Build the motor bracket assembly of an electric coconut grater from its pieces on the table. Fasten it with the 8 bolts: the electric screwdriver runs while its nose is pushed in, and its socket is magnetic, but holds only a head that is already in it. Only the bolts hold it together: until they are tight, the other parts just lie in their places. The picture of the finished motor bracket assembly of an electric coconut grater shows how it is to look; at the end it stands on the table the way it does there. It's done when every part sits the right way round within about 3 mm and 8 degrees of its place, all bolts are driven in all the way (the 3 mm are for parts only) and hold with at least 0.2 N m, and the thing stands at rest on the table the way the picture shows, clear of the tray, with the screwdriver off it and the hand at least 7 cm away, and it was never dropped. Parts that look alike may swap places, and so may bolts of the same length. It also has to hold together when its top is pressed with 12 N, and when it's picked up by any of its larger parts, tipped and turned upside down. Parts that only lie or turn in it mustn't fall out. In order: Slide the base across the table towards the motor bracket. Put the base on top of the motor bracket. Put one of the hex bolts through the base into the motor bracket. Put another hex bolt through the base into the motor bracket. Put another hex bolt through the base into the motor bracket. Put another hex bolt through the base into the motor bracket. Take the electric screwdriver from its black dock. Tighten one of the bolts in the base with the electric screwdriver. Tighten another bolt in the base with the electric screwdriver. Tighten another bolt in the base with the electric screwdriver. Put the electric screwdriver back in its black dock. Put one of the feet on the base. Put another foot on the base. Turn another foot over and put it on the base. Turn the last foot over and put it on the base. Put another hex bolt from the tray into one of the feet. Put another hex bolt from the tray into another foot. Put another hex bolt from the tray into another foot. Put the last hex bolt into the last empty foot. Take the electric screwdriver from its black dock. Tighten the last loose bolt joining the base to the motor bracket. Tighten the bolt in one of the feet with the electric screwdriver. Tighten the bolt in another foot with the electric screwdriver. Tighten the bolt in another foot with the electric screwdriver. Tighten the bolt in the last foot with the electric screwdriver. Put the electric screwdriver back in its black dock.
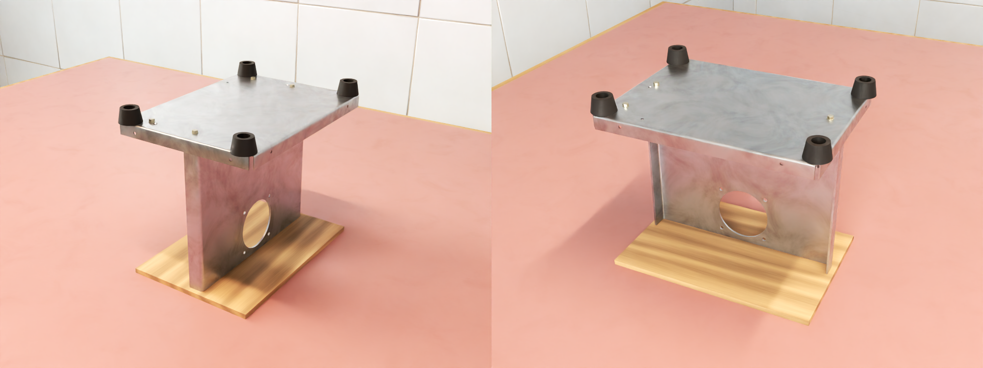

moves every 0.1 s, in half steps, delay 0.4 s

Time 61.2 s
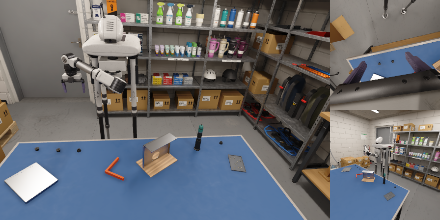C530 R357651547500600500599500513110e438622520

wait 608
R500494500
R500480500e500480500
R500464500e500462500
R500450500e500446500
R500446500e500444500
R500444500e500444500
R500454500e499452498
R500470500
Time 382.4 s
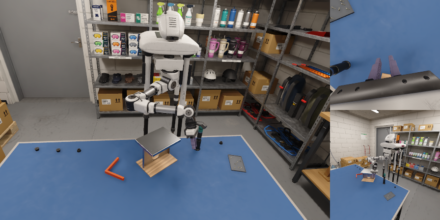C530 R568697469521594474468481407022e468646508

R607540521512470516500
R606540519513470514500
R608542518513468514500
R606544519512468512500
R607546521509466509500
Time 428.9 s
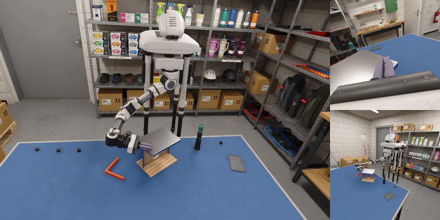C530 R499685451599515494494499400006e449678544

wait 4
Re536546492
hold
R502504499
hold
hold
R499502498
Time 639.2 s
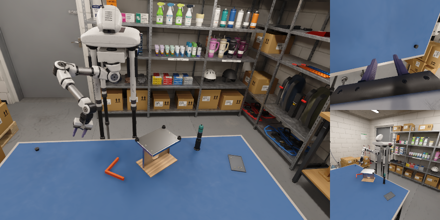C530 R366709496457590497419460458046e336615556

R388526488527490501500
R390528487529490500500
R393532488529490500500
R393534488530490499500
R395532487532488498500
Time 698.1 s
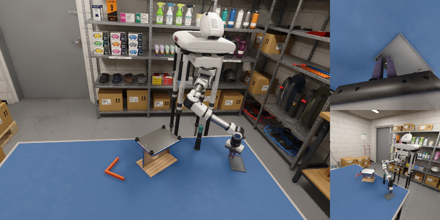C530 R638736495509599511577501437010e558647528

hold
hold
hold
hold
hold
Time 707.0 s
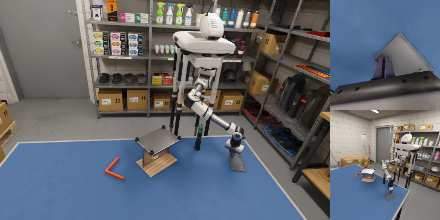C530 R639736495509599511577501436005e559645528

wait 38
R500494500
R499480503
R496458502500504500500
R494438501500510500500
R484420503501518502500
R469408504504524503500
R450404506504532503500
R435406508504536503500
R424414511503538501500
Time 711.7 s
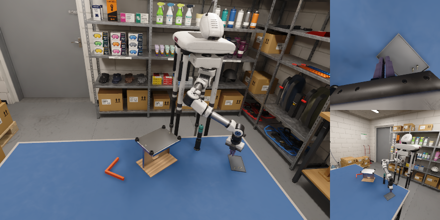C530 R638727495509599511574501433005e555638529

R416424513501538497500
R410436515498540490500
R408444516494540483500
R408448516494540478500
R408452516493540475500
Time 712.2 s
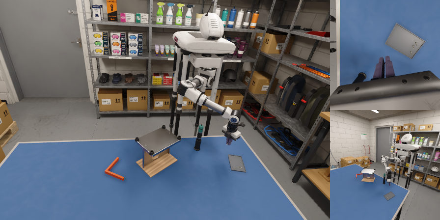C530 R623704497511599510551503414005e540624540

R406454517494538472500
R400454518492538468500
R399456516493536466500
R399460516492536464500
R398466514494534463500
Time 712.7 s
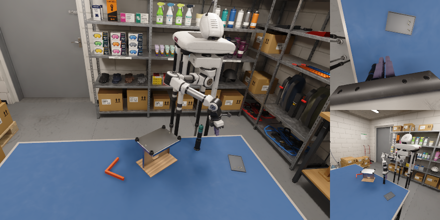C530 R600690501528596498519492402005e517621569

R394472514495532460500
R391476513496530458500
R390478516495528456500
R391478518494526454500
R393480517493524452500
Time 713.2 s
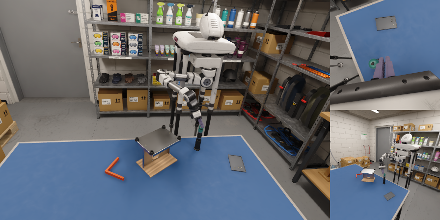C530 R574680506552583479484485402005e506634603

R393484517492520451500
R396488518492518449500
R399496520487516449500
R405502522479512450500
R420510522475508456500
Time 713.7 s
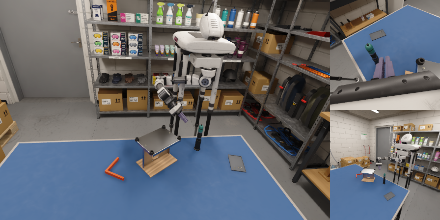C530 R547674510573556461457493410005e508655624

R441514516479506464500e529560495
R467516509484504474500
R482514504490502483500
R491512500494502492500
R497504499
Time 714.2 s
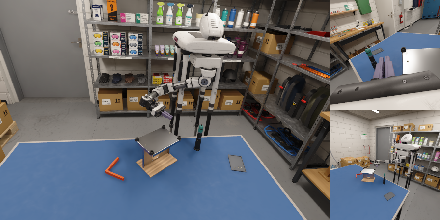C530 R524674515584515447447500415005e516675627

hold
hold
hold
hold
hold
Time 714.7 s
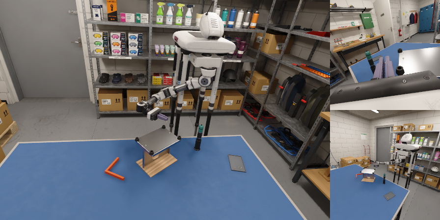C530 R520677516583502445445500417005e518680626

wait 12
R498502496
R495504489
R489504481
R480504472
R478506471
R484508474
R492510482
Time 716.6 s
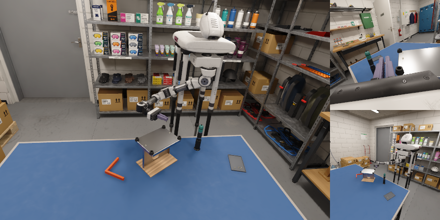C530 R519677515583502445445500417005e518679624

R495512489
R497516495
R497518499
R500514500
R500506500
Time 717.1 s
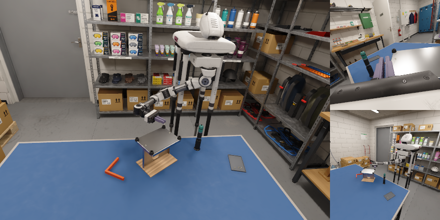C530 R515679509583502445445500417005e516678617

hold
hold
hold
hold
hold
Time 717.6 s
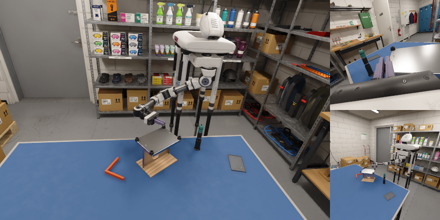C530 R515682508583502445445500417005e517679617

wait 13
R500502500
hold
R500504500
hold
R500504500
hold
R500504500
hold
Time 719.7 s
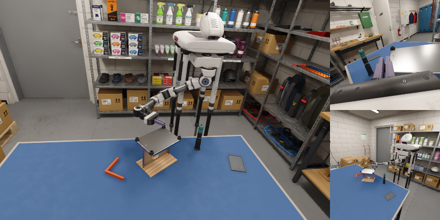C530 R515683508583502445445500417005e517679616

R500504500
hold
hold
hold
hold
